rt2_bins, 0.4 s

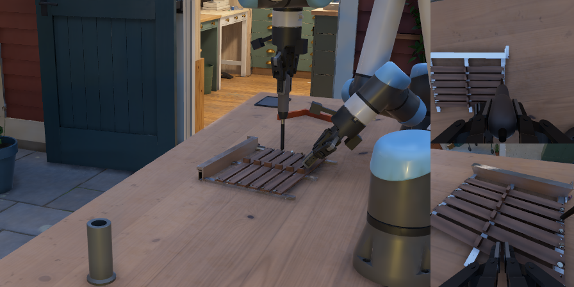R 307 1 39, 63 18 -76, 26 -97 -1, 6. L 413 -105 197, -1 1 -100, -14 -99 0, 34. Camera 13 1418 513, 35 -89 -29, -93 -37 1

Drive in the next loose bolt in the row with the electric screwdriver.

0 128 128 128 128 128 128 231 127 124 127 128 128 128 183
